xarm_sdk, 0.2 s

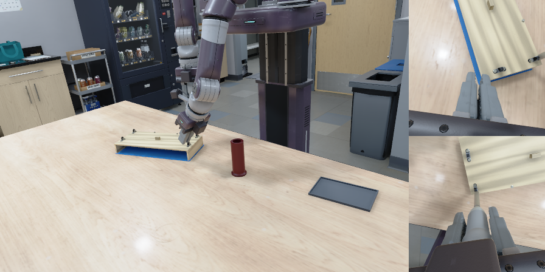R 360 -31 178, 2 1 -100, 42 -91 0, 36. L 480 49 96, 0 -59 -81, -100 0 0, 8. Base. Camera 1031 804 487, -59 -70 -39, -73 67 -10
right.set_servo_cartesian([360.3, -30.7, 178.1, 180.0, -1.2, 25.2])
right.set_gripper_position(324)
left.set_servo_cartesian([480.3, 48.8, 95.5, -180.0, -36.2, -90.1])
left.set_gripper_position(73)
base.move(0.0, 0.0, 0.0)

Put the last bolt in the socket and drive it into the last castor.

right.set_servo_cartesian([359.2, -30.6, 185.4, 180.0, -1.1, 25.2])
right.set_gripper_position(0)
left.set_servo_cartesian([479.9, 48.6, 96.0, -180.0, -36.2, -90.1])
left.set_gripper_position(82)
base.move(0.0, 0.1, 0.0)
